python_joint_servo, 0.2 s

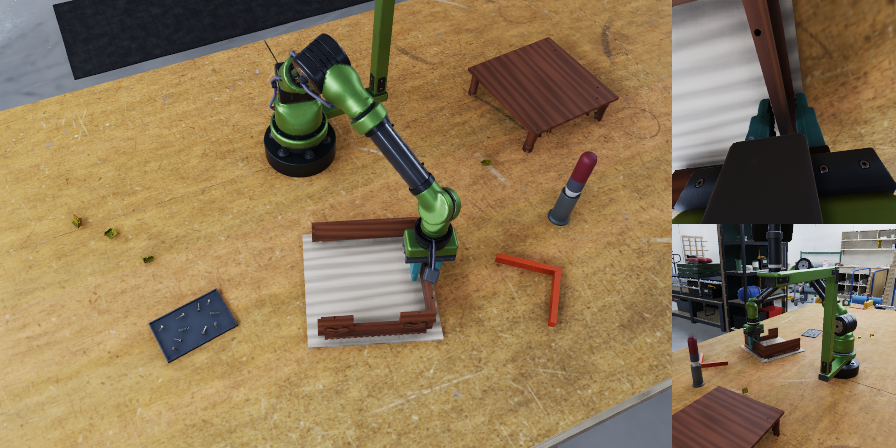R joints 13 40 33 98 -43 59 -144, 438 89 41, 0 0 -100, 34 94 0, 26. Camera 943 -341 1097, -53 24 -81, 41 91 1
arm.servo_j([0.223, 0.697, 0.574, 1.712, -0.750, 1.022, -2.507])
arm.gripper.move(0.026)

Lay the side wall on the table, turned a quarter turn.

arm.servo_j([0.221, 0.699, 0.573, 1.711, -0.752, 1.024, -2.507])
arm.gripper.move(0.030)
